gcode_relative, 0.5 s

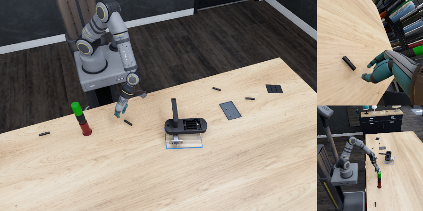R 408 57 809, -13 -10 -99, 57 -82 0, 12, tips 13 22 104, 13 56 105, 5 36 63. Base. Camera 1144 -12 1789, -58 22 -79, 35 94 0

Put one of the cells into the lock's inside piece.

G91 G1 X11.6 Y9.3 Z-29.8 A3.4 B-4.5 C-0.1 S12.1
